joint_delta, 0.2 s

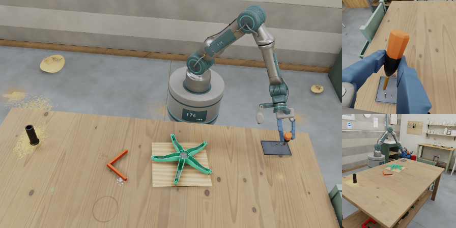R joints -58 28 121 -103 34 -19, 458 429 151, 75 17 -65, -3 -96 -28, 31. Torso joints 110. Base. Camera 1503 -129 1283, -71 -1 -70, -6 100 6

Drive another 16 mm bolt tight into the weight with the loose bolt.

R567497493410372548491 B500500500
